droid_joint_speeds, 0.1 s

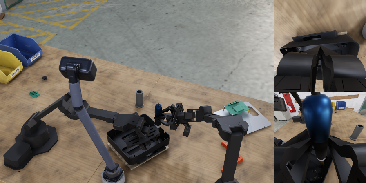R joints 37 2 125 93 53 58, 291 -91 177, -8 94 -33, 100 9 -1, 29. L joints 86 47 41 -14 92 132, 148 -86 107, 25 0 -97, -70 70 -18, 0. Camera -810 -521 1282, 70 34 -63, 42 -91 -2

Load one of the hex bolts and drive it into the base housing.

[0.00, 0.00, 0.00, 0.00, 0.00, 0.00, 0.62, 0.00, 0.00, 0.00, 0.00, 0.00, 0.00, 1.00]
